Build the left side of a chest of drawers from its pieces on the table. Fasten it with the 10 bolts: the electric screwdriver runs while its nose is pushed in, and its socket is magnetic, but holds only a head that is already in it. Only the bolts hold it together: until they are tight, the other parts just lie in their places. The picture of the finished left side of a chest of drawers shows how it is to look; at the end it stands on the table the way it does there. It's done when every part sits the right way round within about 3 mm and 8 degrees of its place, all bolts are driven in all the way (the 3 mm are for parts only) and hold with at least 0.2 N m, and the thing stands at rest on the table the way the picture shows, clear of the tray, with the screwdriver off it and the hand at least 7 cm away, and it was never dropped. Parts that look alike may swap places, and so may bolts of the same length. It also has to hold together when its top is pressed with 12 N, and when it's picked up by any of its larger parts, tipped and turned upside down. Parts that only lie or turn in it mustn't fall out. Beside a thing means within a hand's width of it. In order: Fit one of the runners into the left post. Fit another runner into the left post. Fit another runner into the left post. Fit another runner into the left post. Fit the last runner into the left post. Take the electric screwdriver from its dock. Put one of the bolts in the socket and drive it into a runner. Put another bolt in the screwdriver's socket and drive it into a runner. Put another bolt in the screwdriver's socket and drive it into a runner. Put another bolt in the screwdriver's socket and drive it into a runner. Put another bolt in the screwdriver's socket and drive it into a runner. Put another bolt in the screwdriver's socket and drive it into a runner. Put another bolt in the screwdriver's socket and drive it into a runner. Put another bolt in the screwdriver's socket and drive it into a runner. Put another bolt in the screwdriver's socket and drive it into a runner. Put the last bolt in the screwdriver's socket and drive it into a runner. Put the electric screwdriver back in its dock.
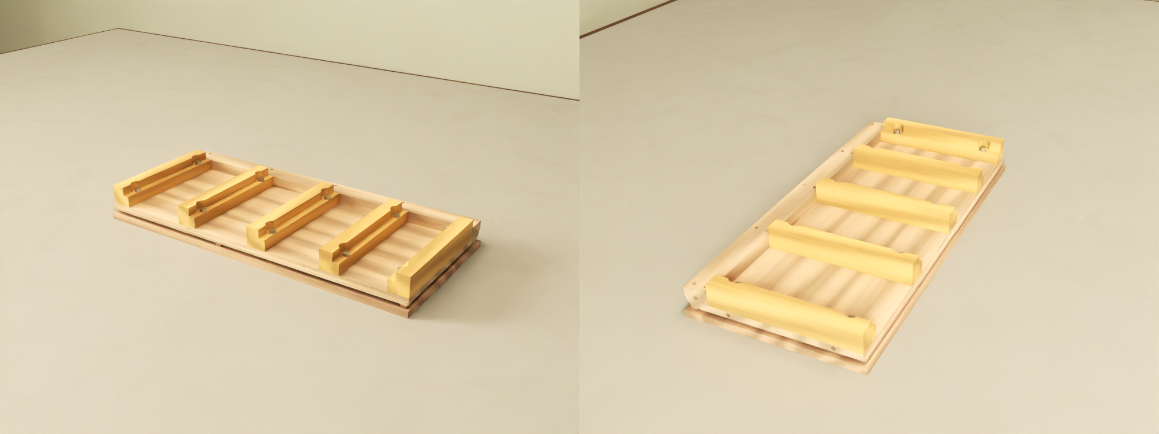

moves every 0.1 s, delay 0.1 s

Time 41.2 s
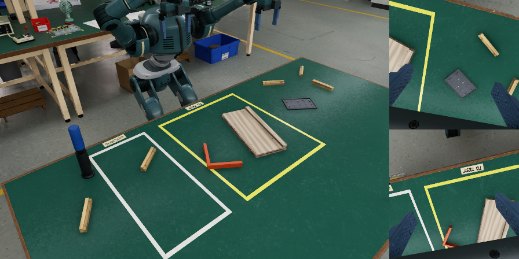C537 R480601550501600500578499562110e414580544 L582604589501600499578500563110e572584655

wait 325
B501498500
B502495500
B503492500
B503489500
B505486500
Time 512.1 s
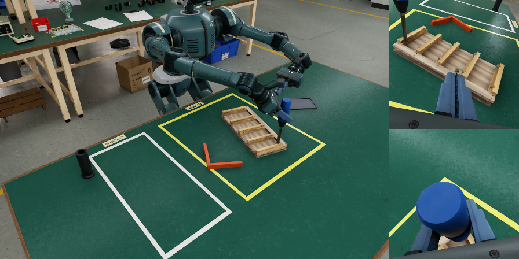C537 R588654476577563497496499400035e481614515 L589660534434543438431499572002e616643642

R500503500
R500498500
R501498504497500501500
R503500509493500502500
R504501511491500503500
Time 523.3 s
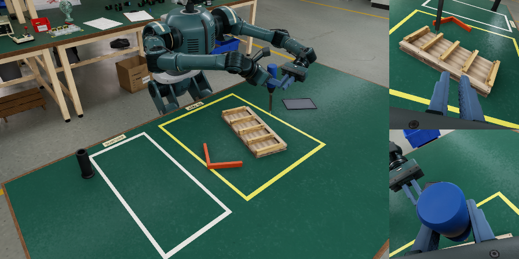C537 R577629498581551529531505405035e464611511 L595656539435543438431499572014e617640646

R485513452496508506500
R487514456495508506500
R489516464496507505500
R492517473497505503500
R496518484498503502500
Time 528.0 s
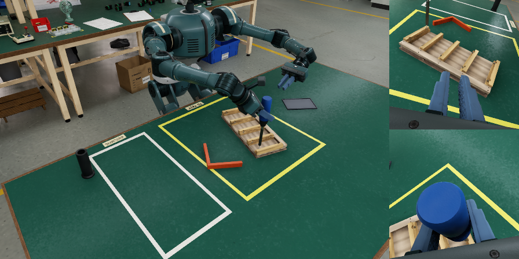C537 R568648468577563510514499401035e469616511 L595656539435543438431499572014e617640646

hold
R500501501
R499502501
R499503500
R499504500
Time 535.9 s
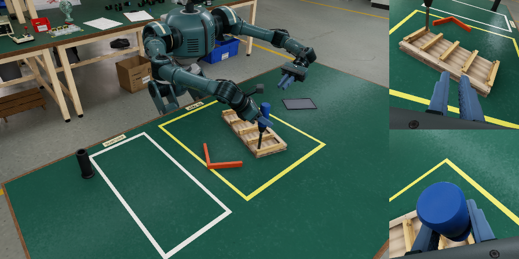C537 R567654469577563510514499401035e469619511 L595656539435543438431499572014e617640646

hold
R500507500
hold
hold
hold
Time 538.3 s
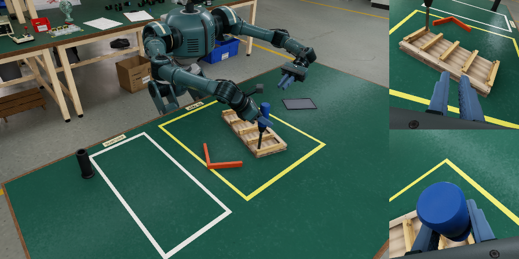C537 R567654469577563510514499401035e468619511 L595656539435543438431499572014e617640646

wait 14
R500504500
R500500501
R498498502499500498500e492496499
R493499505497500495500 Le501499500
R491499506496500492500e471505495
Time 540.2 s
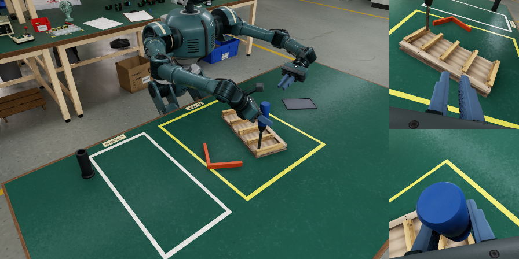C537 R566653469578561509514497401035e463618510 L595656539435543438431499572014e617641646

R490500506496500491500 Le500496500
R490500506497500492500
R490500506496499492500
R489501506496499492500
R489501506496500492500
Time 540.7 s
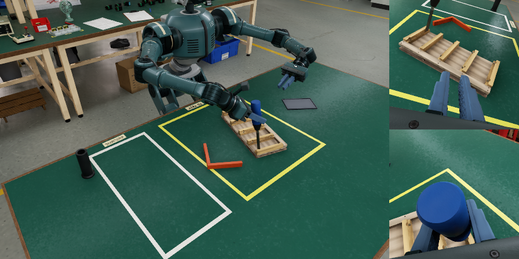C537 R561653472588548504512485402035e448623509 L595656539435543438431499572014e617640646

R489502506496500492500
R489502506496500492500
R492501504498499495500
R497498501500499499500
R500495500
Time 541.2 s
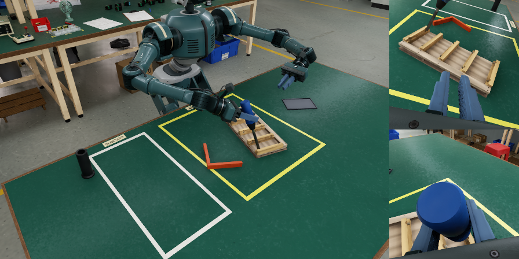C537 R556653475594535501510477403035e440628511 L595656539435543438431499572014e617640646

R500493500
R497489499501501501500
R492484498502502502500
R484481497505505504500
R474481495509509508500
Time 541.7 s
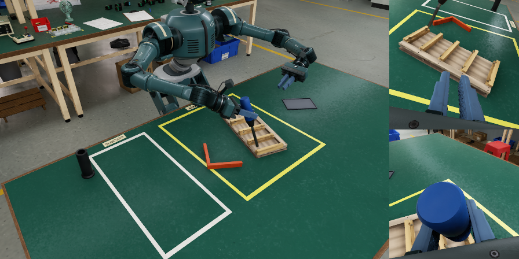C537 R555649475593537501509479403035e438625511 L595656539435543438431499572014e617640646

R463482491512512512500
R454484488515516515500
R450486487516519515500
R450486487515520515500
R451486487515521515500
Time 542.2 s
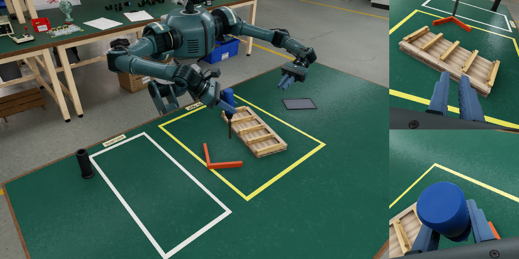C537 R533639470581558489485503401035e425611515 L595656539435543438431499572014e617640646

R450485486514523514500
R450486485512524513500
R451488485511524513500
R450489485510525512500
R449489487508526512500e492489507
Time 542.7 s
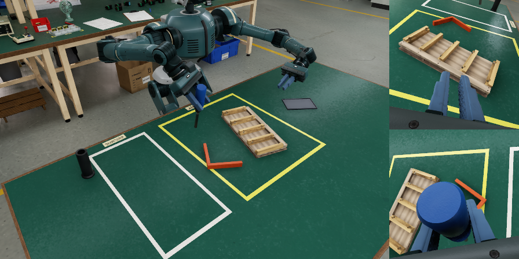C537 R503632462553582476438517423035e416603521 L595656539435543438431499572014e617640646

R448488488507527511500
R447488489506528511500
R447491488504528511500
R447491488502527510500
R447492487501528510500
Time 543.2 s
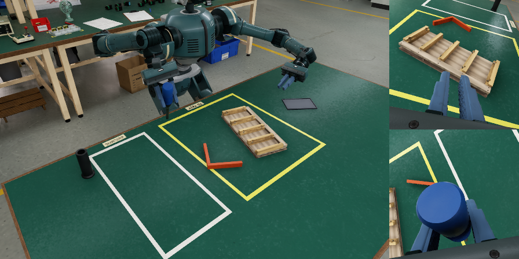C537 R477627456523591467408510462035e413600524 L595656539435543438431499572014e617639646

R447492487499528509500e497494504
R447492488497528509500
R448493489496528509500
R447494489495528509500
R447495489493528508500
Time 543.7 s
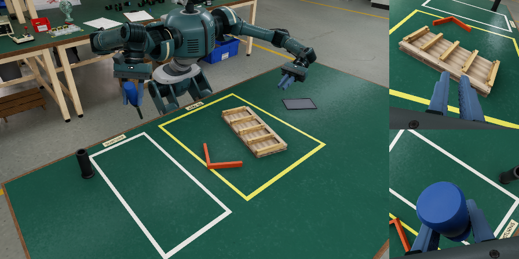C537 R448623449488591461401494515035e410599526 L595656539435543438431499572014e617639646

R446495490491528508500
R447495490489527509500
R448494490488526509500
R448494490487525508500
R451497490486523508500
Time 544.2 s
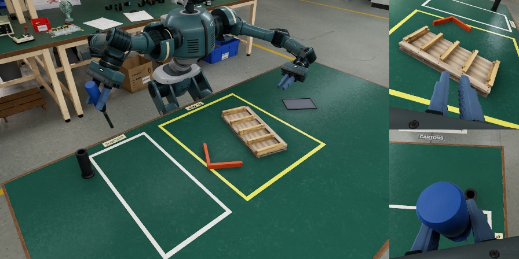C537 R418620443454580461424488564035e408602527 L595656539435543438431499572014e617639646

R456500491486520508500
R465504493488516506500
R477509495492511504500
R487510497496506503500
R496507499
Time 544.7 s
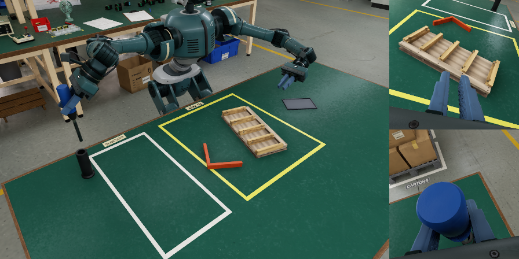C537 R395623439432564464452499588035e406606527 L595656539435543438431499572014e617639646

R500504500
R501501500
hold
hold
hold
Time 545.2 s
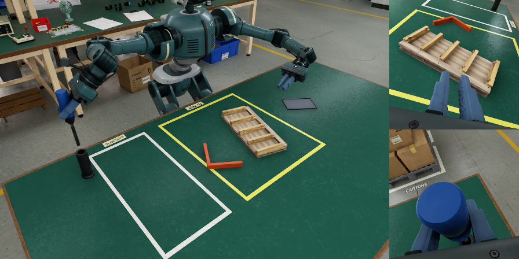C537 R395625438432564464453499588035e405607527 L595656539435543438431499572014e617639646

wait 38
R501501500
R501505500
R501512501499500500500
R501518501
R501525500
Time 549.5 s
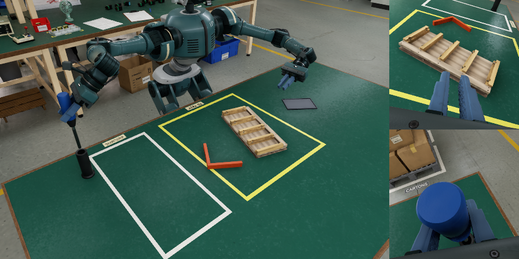C537 R395629438432563464453500588035e405608527 L595656539435543438431499572014e617639646

R500531499
R500534499e497514500
R500535500
R501533500
R501528501
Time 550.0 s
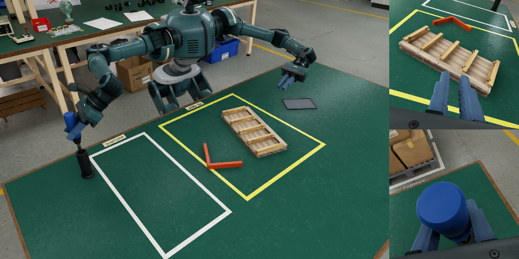C537 R395647438431563464453499588035e403614528 L595656539435543438431499572014e617640646

R500523502
R500517501
R500512500
R501508500
R500504501
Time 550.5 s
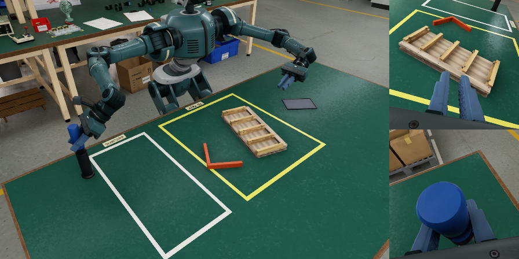C537 R395658438432563464453500588035e403617528 L595656539435543438431499572014e617640646

R500501500
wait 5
R500501500500500500527
hold
hold
hold
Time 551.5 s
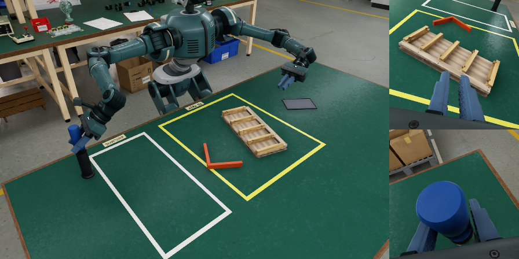C537 R395658438432563464453500588051e403617528 L595656539435543438431499572014e617640646

hold
hold
hold
R502498501
R504496502
R509490505
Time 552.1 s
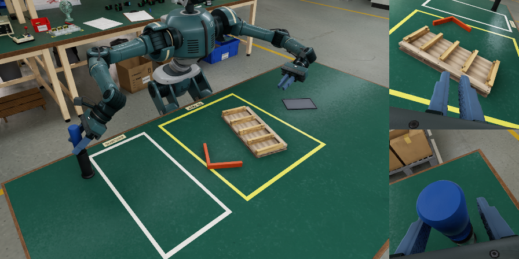C537 R396658439432563464453500588062e403617528 L595656539435543438431499572014e617640646

R514485507
R518481510
R521478511
R522476512
R523475512
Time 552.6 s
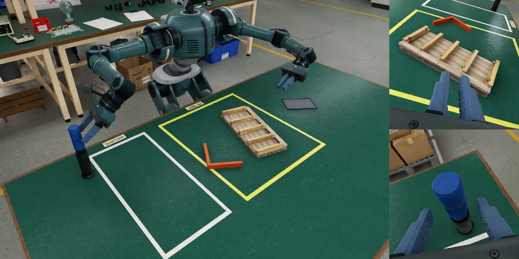C537 R406647444432563464453500588062e403615528 L595656539435543438431499572014e617640646

R520478512
R516481510
R511486507
R507492503
R504497501
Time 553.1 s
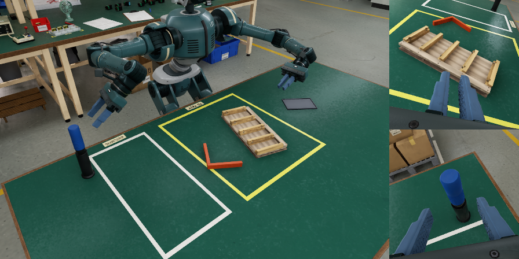C537 R414638449432563464453500588062e404613527 L595656539435543438431499572014e617640646

hold
hold
hold
hold
hold
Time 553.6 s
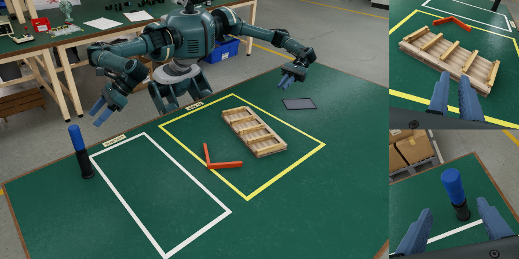C537 R415637449432563464453500588062e405613527 L595656539435543438431499572014e617640646

hold
hold
hold
hold
hold
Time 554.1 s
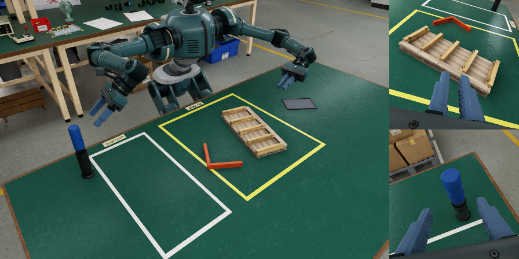C537 R415637449432563464453500588062e405613527 L595656539435543438431499572014e617640646

done
